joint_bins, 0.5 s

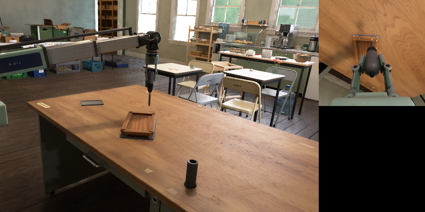R joints 13 99 211 211 0 -100 118, 895 -201 257, 0 0 -100, 74 -67 0, 34. Torso joints 610. Base. Camera -147 -1303 578, 68 66 -31, 71 -70 6

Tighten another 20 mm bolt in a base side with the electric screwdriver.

127 121 127 127 128 135 129 65 128 128 128 128
